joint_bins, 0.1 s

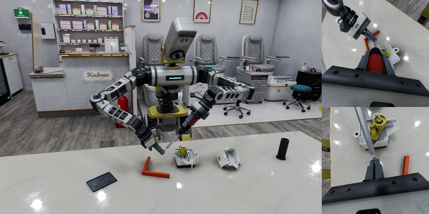R joints 56 54 -71 97 -77 60 -60, 441 -149 75, 0 62 -78, 100 0 0, 3. L joints 78 32 -77 100 -81 62 93, 440 -23 210, 0 -64 -77, -50 66 -55, 34. Torso joints 386. Base. Camera 1327 -342 645, -92 19 -34, 20 98 1

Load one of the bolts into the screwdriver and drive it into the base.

129 128 128 129 128 128 130 0 128 128 128 128 128 128 128 55 128 128 128 128
